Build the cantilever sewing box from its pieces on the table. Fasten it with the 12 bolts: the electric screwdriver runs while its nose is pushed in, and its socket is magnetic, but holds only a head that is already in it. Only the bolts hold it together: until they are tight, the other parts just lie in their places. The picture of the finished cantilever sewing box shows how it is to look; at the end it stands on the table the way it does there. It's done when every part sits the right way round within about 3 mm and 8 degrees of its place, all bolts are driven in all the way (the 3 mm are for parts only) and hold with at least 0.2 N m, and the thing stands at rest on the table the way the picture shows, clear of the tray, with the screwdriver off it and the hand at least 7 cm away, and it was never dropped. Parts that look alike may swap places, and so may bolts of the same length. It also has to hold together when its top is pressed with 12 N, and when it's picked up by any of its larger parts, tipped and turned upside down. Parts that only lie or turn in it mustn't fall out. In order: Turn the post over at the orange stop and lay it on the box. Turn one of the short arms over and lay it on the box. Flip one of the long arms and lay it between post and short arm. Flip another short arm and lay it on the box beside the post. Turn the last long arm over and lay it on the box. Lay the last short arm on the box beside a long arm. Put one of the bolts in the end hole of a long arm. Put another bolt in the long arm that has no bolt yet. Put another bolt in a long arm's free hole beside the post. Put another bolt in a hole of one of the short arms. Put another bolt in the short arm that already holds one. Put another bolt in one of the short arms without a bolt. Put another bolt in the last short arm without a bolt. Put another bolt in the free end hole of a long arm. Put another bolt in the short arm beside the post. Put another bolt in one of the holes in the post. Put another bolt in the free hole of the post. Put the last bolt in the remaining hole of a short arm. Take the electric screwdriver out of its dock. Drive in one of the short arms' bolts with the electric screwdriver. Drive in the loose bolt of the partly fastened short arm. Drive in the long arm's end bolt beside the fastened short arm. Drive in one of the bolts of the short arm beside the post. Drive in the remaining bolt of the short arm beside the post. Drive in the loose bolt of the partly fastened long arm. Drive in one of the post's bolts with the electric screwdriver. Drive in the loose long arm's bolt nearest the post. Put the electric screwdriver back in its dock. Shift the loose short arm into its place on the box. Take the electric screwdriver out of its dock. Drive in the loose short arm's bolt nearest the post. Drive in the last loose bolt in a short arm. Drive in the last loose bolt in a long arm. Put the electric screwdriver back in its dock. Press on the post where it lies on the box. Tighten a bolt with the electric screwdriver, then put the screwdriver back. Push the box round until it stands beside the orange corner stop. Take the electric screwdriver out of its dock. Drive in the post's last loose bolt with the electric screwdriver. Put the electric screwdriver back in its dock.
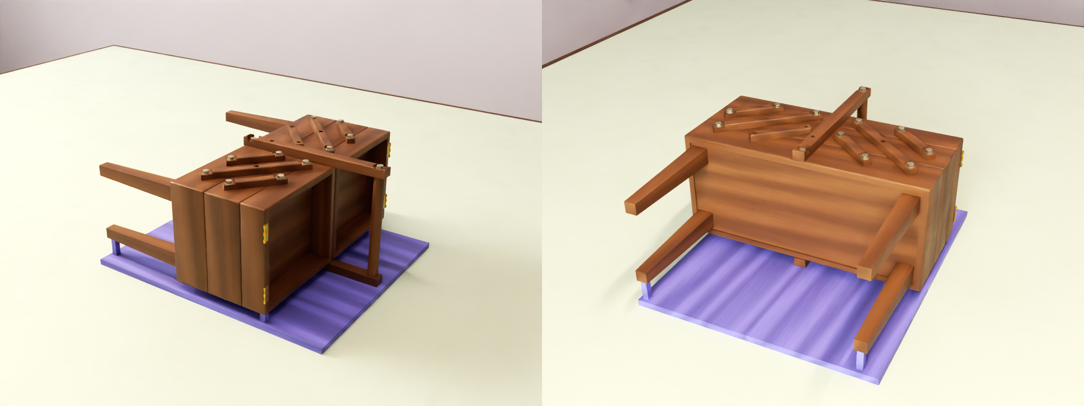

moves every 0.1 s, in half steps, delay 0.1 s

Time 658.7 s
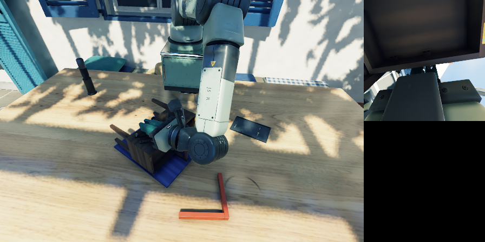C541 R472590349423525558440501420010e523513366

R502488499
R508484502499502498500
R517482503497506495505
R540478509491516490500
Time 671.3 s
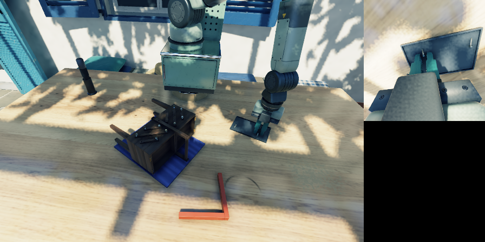C541 R581624375500600500416500554013e568489402

hold
hold
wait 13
R500498500
R500496500
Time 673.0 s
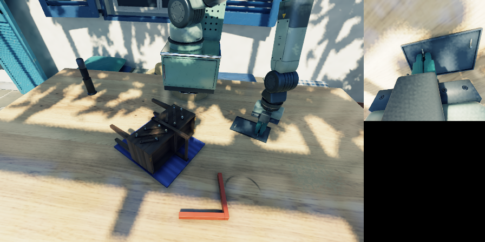C541 R581624375500600500416500554006e568489402

R500492500
R500486500
R497480499
R493470500502502499500
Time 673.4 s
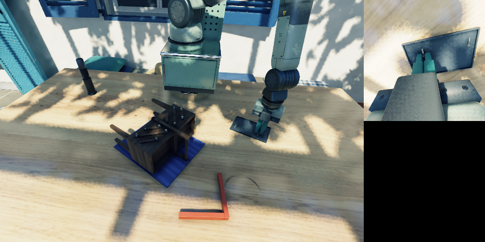C541 R581621374500600500416501554006e568487402

R480450499507506496500
R466430496512510492500
R447422493517516489500
R436426490520520487500
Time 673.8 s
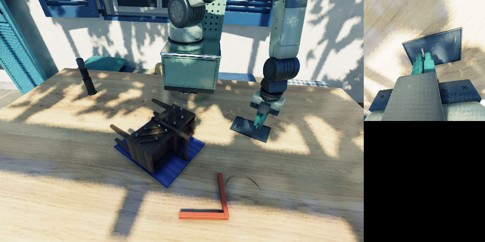C541 R576610374505600505419501558006e561479402

R424434488522524483500
R413440486524528479500
R409448487525530476500
R410454488524528474500e388480474
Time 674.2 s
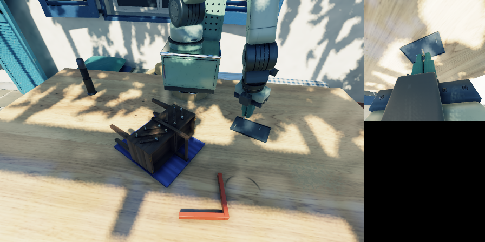C541 R559597371519596518431500572006e539468396

R405458487523530470500
R406464486521530471500
R403468486520530469500
R405472487519530468500
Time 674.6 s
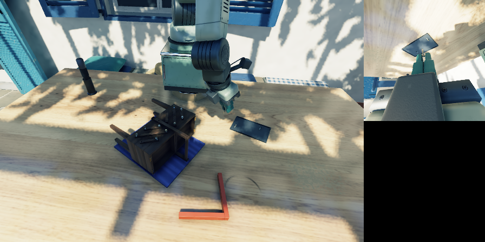C541 R540588369543587526448500585006e515465391

R402476487515532466500
R402478487515534466500
R401482485514532464500
R401486485511532463500
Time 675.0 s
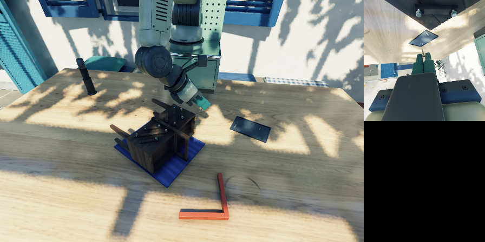C541 R520583366568570522469500595006e493468388

R398492485508532461500
R398496485506534462500
R396502486503534462500e396570503
R405508487501532463500
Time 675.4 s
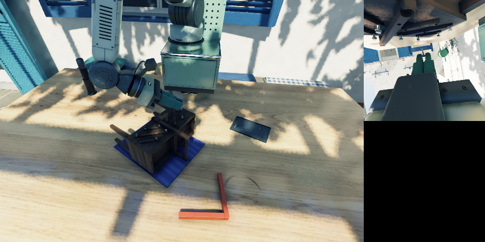C541 R499581362587548508492500600006e471478387

R413518489499528467500
R431524491499522474500
R455522494500514483500
R476516497500508490500
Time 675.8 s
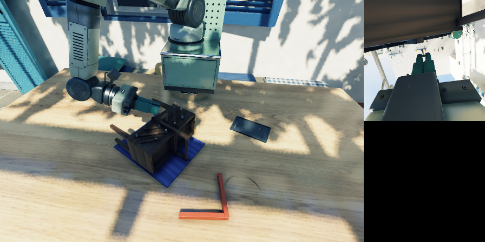C541 R482585360596528491510500600006e453493389

R493508497
hold
hold
hold
hold
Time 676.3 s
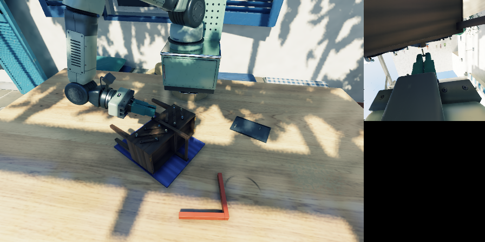C541 R480586360596526489512499599006e450498389

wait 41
R500502500
R500504500
R501506502499502498500
R501508502
